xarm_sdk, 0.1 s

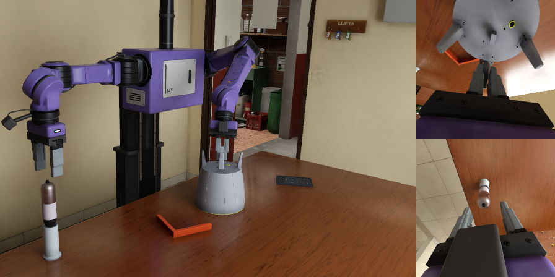R 348 -740 252, 0 0 -100, 100 2 0, 62. L 496 -189 194, 24 -35 -90, 82 58 0, 15. Base. Camera 1288 -1297 619, -59 77 -26, 79 62 4
right.set_servo_cartesian([347.9, -739.9, 252.5, -179.9, -0.2, 91.2])
right.set_gripper_position(561)
left.set_servo_cartesian([495.6, -188.7, 194.3, -179.7, 25.4, 125.3])
left.set_gripper_position(134)
base.move(0.0, 0.0, 0.0)

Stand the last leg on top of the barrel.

right.set_servo_cartesian([347.8, -739.6, 252.6, -180.0, -0.2, 91.2])
left.set_servo_cartesian([495.5, -188.6, 189.6, -179.8, 25.4, 125.3])
left.set_gripper_position(109)
